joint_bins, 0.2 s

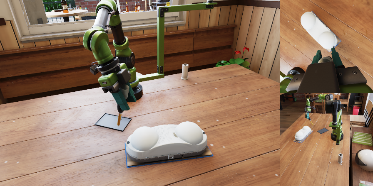R joints 33 21 15 87 -9 85 -93, 438 -96 223, 14 32 -94, 70 -70 -14, 35. Camera 967 -203 556, -84 24 -49, 30 95 -5

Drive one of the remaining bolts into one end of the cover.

145 120 133 141 170 104 108 0
